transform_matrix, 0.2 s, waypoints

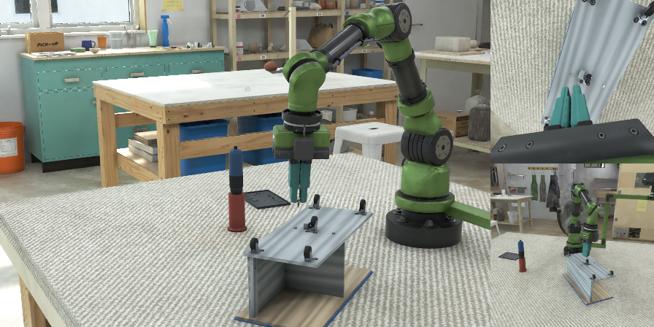R 425 130 196, -1 -9 -100, -90 43 -4, 6. Camera 1087 1149 540, -46 -85 -23, -88 48 -2
matrix: -0.432 -0.902 -0.005 0.425 -0.898 0.431 -0.092 0.130 0.085 -0.035 -0.996 0.196; gripper: 0.006

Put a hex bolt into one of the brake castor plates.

matrix: -0.465 -0.885 0.018 0.449 -0.886 0.464 -0.016 0.176 0.005 -0.023 -1.000 0.188; gripper: 0.000
